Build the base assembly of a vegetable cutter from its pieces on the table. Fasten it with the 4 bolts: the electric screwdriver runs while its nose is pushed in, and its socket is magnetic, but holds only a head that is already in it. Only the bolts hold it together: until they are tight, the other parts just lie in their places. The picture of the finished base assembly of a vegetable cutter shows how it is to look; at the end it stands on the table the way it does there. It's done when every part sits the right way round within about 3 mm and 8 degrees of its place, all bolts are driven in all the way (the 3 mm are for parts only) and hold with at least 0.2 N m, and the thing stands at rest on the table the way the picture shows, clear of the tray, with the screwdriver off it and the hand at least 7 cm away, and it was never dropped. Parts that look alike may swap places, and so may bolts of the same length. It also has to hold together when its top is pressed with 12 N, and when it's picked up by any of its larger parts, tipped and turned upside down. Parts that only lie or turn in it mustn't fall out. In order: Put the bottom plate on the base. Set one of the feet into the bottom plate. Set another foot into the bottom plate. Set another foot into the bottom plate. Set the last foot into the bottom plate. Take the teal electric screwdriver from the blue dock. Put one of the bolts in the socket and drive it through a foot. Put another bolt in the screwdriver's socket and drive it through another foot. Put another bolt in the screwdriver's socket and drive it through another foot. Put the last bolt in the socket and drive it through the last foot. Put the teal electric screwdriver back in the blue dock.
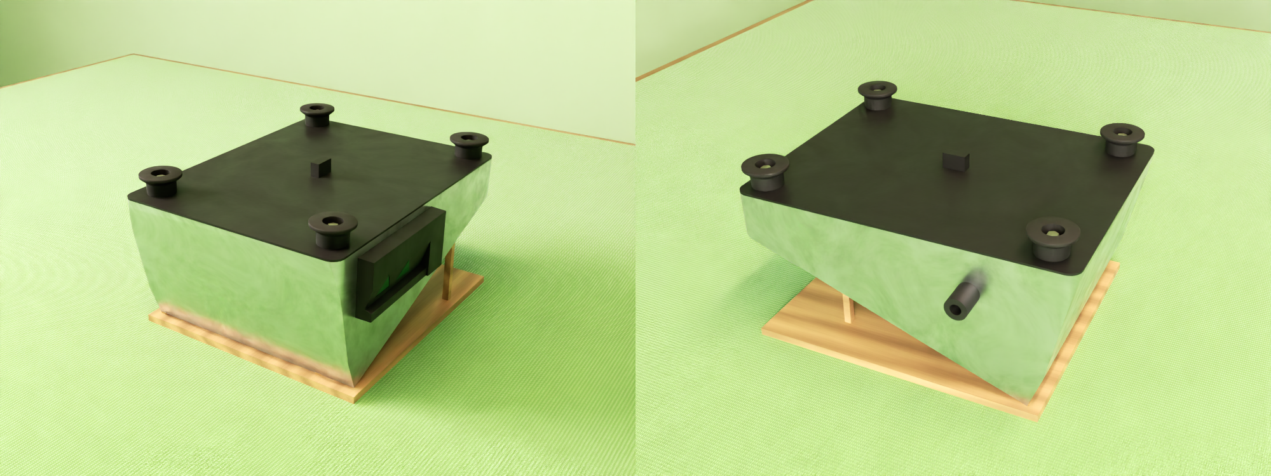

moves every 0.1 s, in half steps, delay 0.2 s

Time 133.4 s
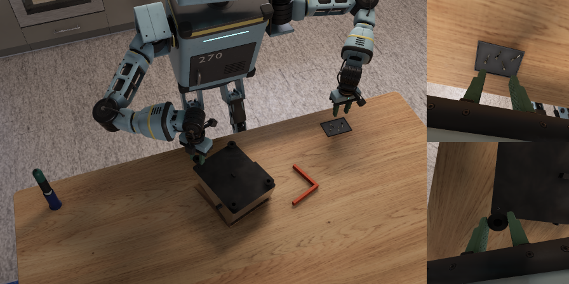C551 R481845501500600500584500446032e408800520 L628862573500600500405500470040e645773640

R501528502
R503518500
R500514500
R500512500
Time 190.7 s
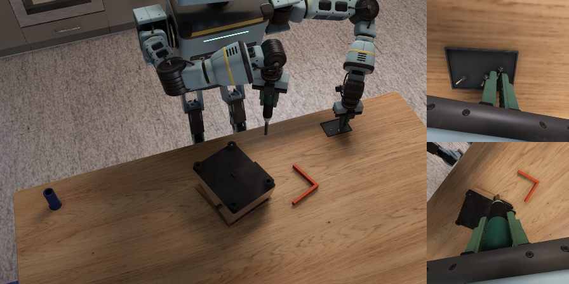C551 R544785516501600500598499478032e469749514 L634882574500600501599500513007e645780634

L500504500
hold
hold
hold
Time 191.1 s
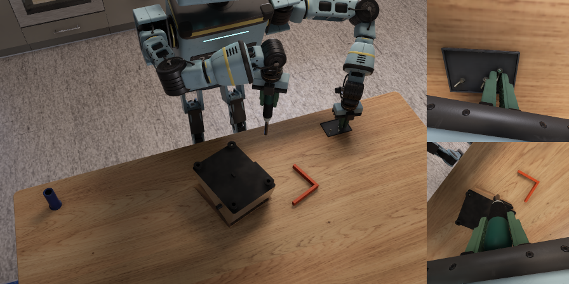C551 R544785516501600500598499478032e469749514 L634883574500600500599500513007e645780633

hold
L500500500500500500493
hold
hold
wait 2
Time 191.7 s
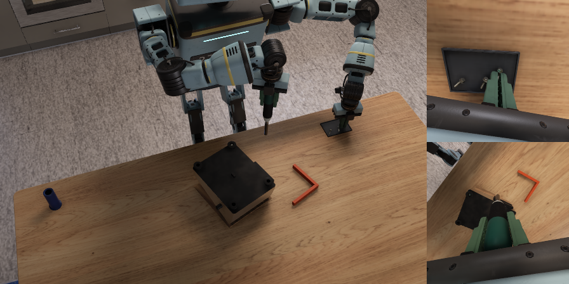C551 R544785516501600500598499478032e469749514 L634883574500600500599500513003e645780633

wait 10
L497484500
L494460499498498501500
L476450486496486511500
L447452468494470525500
L424458453496460534500
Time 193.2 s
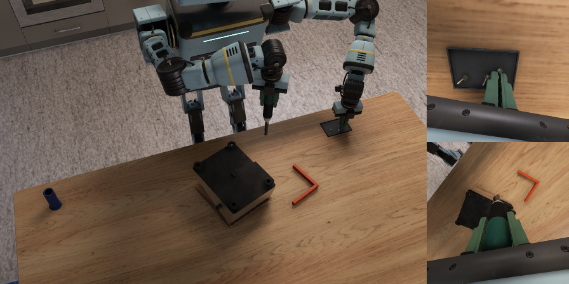C551 R544785516501600500598499478032e469749514 L633878573499600499599501515003e645778636

L415462445497456538500
L411462443498454542500
L411462446501454543500
L409462447505454545500e502502468
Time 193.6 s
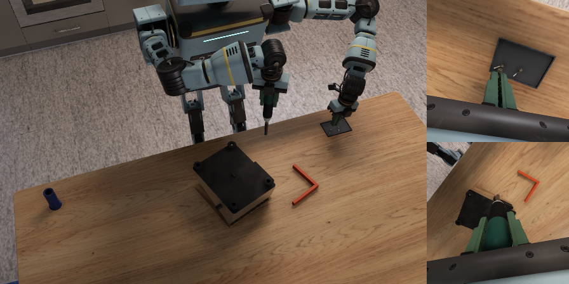C551 R544785516501600500598499478032e469749514 L619870564478597494589522540003e645778634

L409462447509456547500
L410460444512458547500
L412458444514460547500
L412460447516464549500
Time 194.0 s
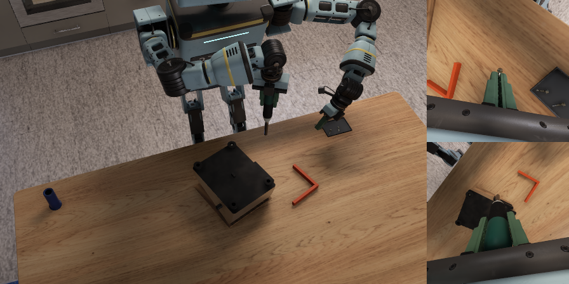C551 R544785516501600500598500478032e469750514 L599861553451586485558545568003e645779627

L411460446519466549500
L412460444521468549500
L414458446524470550500e487526452
L415458447525474551500
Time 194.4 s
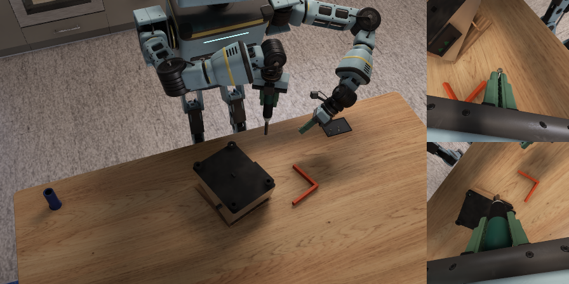C551 R544785517501600500598499478032e469749514 L579852541429566478519549585003e644783618

L415456447528476552500
L417460451530480550500
L422460450529484549500
L436466458522488541500e473538460
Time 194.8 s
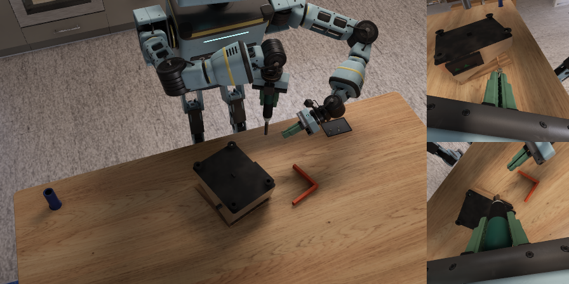C551 R544785516501600500598499478032e469749514 L558842528411537473482527595003e639793605

L454474470516492530500
L469484481512496521500
L480492488508498514500
L489494493503500508500
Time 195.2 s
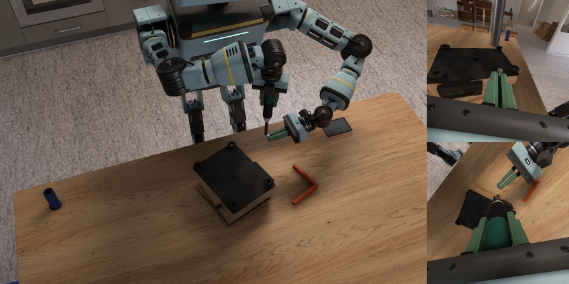C551 R544785516501600500598499478032e469749514 L546835520406518470471506595003e635799599

L496496498501500502500
hold
L501500502
hold
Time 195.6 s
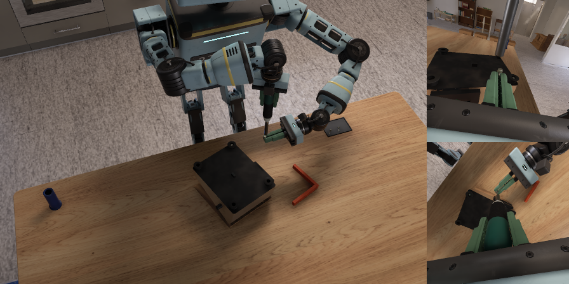C551 R544785516501600500598499478032e469749514 L543834518405513470470500595003e633801597

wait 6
R500500503
R499508508
R500516513
R500518510
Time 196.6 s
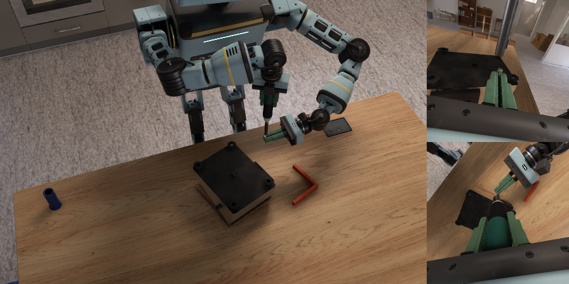C551 R544785517501600500598499478032e469749514 L543834518406513470470500595003e633801597

R499514506
R497512502
R498510501
R500510500
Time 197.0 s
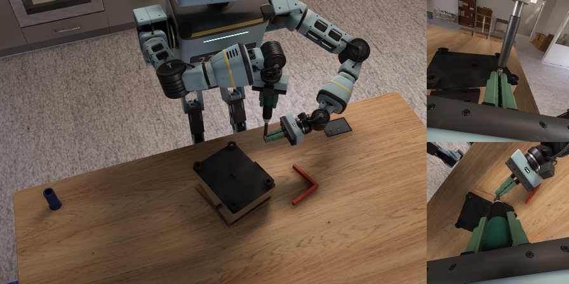C551 R544789519501600500598499478032e468751513 L543834518406513470470500595003e633801597

R500510500
R500512500
R500514500
R500512500
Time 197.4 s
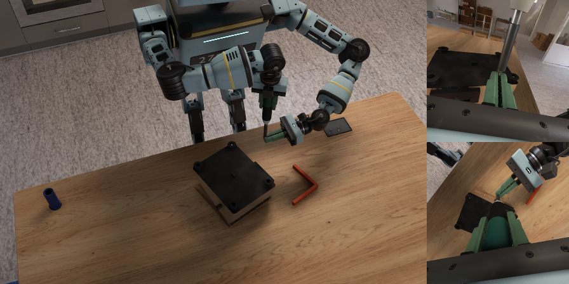C551 R543791519501600500598499478032e468752513 L543834518406514470470500595003e633801597

R499512498
R500510500
hold
R502506503 L500496500
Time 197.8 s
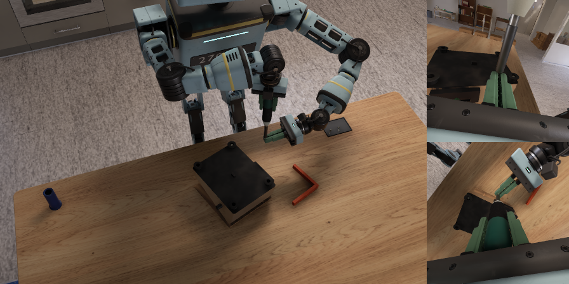C551 R543793518501600499598499478033e468753513 L543835518406514470470500595003e633801597

R502504503
R503498500
R503494500
R501492502
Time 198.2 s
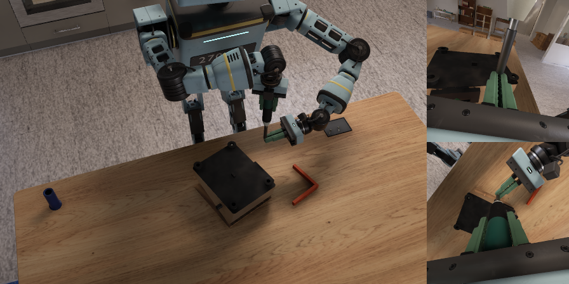C551 R544793519500600499598500478033e469753513 L543834518406514470470500595003e633801597

R501492502
hold
hold
hold
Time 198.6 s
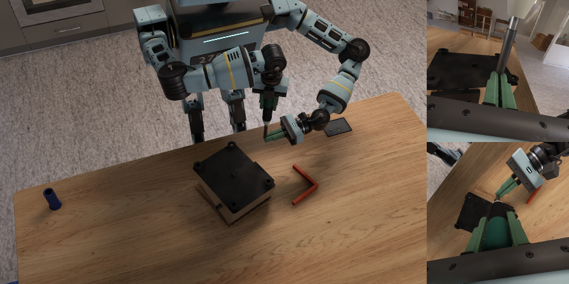C551 R544792519500600499598500478033e469752513 L543833518405513470470500595002e633801597

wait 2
L498504501500500500514
hold
R500496500
hold
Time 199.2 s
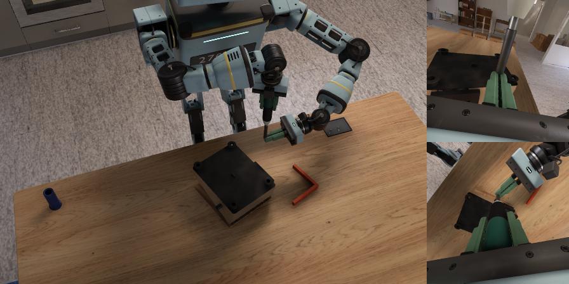C551 R544792519500600500598500478033e469753513 L543833518405513470470500595003e633801597

hold
hold
hold
hold
hold
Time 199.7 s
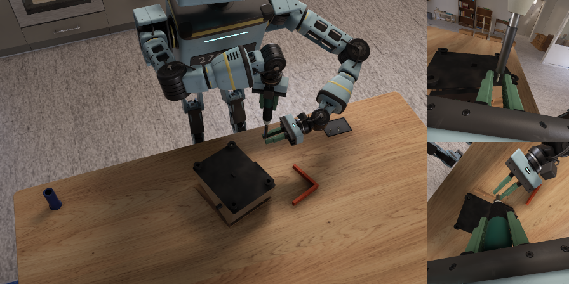C551 R544791519501600500598499478033e468753513 L543834518405513470470500595016e633801597

hold
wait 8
R500496500 L503500500
R498480501e500484503 L521498507
R494466499 L540498515499500496503
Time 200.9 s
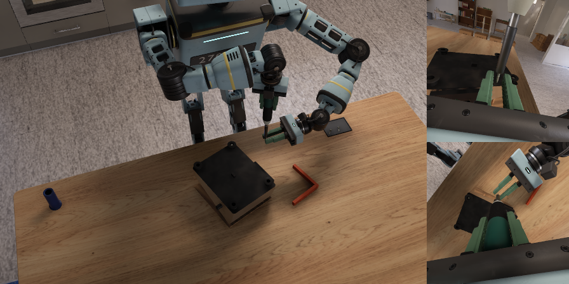C551 R544791519501600500598499478033e469753513 L543834518405513470470500595016e633801597

R475474494 L553506525493502485503
R449490487 L560516531483504472494
R424508478 L569532539476510457500e525452541
R410518474 L578544548472516446500
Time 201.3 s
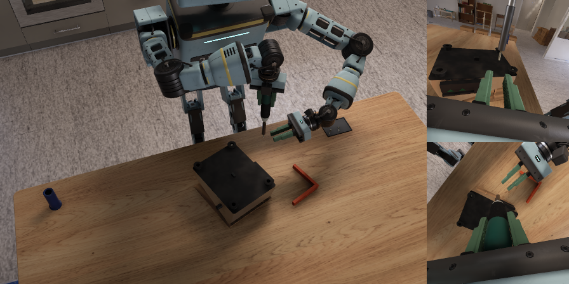C551 R540787518501600500598499478033e466750513 L552835522406519470471506595019e637798602

R406522472 L585546550470520442500
R408526474 L586550554471524441500
R408520474e407518495 L588546553474528441500
R405520473 L589546554477532442500
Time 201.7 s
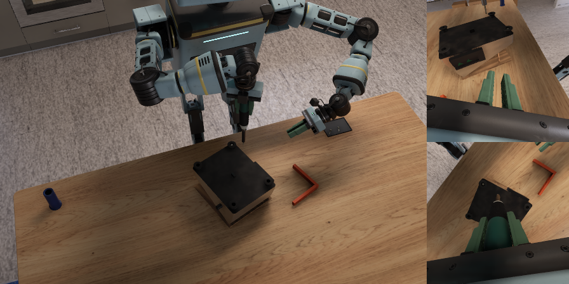C551 R521791512501600500598499478033e448754508 L570844532417548474491535593014e642788612

R405520473 L589546554478536443500e509470537
R408520474 L589546554482540445500
R412520476 L591544553487542444500
R420518477e421512522 L591544553491544446500
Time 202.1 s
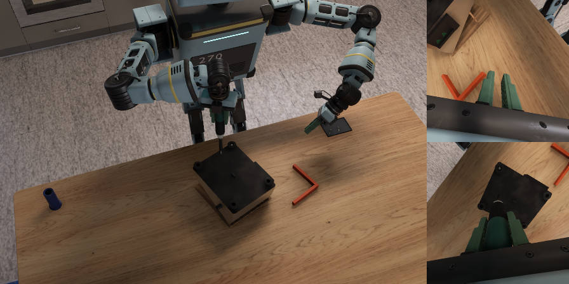C551 R500796507501600500598499478033e427758509 L590854544438576480531547582014e645781621

R439516482 L591542553495546448500
R457510488 L593540554496548450500
R475506491 L591540553500548452500
R486502496 L584536551505546455500
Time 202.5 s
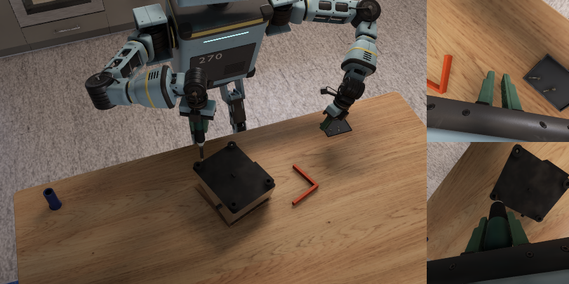C551 R484801502501600500598499478033e411762513 L610864556467594490572532561014e645779628

L564528539505538465500
R497498500 L542520528505526478500
L528512519506516485500
L519506511504510489500
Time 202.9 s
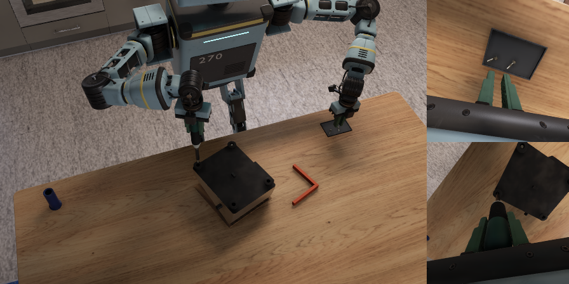C551 R482801501501600500598499478033e407763514 L626871565494600498593506536014e645779632

L509504505
L501502502
hold
hold
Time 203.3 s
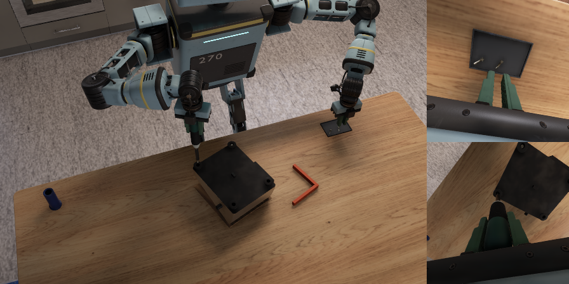C551 R481801501501600500598499478033e407763514 L630872567500600500595500530014e645779632

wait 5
R500502500
R500508500
R500510500
R498510501
